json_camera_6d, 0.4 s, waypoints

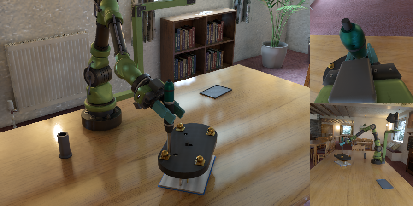R 59 35 1048, 69 65 -33, -64 33 -70, 35. Camera 718, -2 -91 -42
{"arm": {"position": [0.059, 0.035, 1.048], "rotation": [0.343, -0.689, -0.639, -0.638, 0.328, -0.696], "gripper": 0.035}}

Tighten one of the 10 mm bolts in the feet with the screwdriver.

{"arm": {"position": [0.058, 0.035, 1.047], "rotation": [0.343, -0.689, -0.639, -0.638, 0.328, -0.697], "gripper": 0.000}}
